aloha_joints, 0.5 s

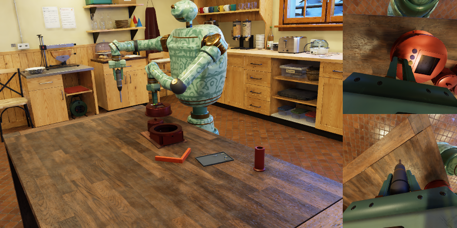R joints 81 76 -72 118 126 -116 10, 398 -370 262, 0 0 -100, -94 33 0, 36. L joints 54 -5 -80 101 101 -138 137, 288 -94 127, 0 1 -100, 20 98 1, 15. Torso joints 349. Base. Camera 1254 1574 615, -52 -80 -29, -83 56 -6
[0.948, -0.088, -1.402, 1.756, 1.771, -2.408, 2.385, 0.14, 1.406, 1.321, -1.252, 2.057, 2.203, -2.021, 0.166, 0.32, 0.349, 0.000, 0.000, 0.000]

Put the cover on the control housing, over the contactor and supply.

[1.156, 0.082, -1.395, 1.931, 1.996, -2.373, 2.438, 0.00, 1.407, 1.322, -1.252, 2.059, 2.204, -2.022, 0.168, 0.23, 0.350, 0.000, 0.000, 0.000]
